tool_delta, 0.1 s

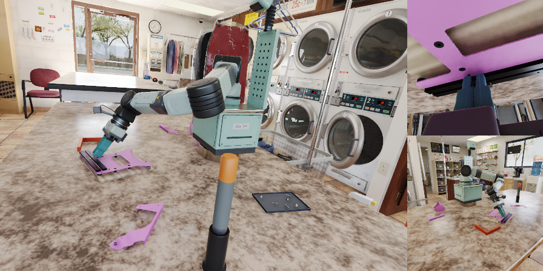R -354 329 763, -48 82 -30, 53 0 -85, 5. Camera 371, 3 28 96, 99 -10 0

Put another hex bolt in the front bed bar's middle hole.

R501500501500500500495
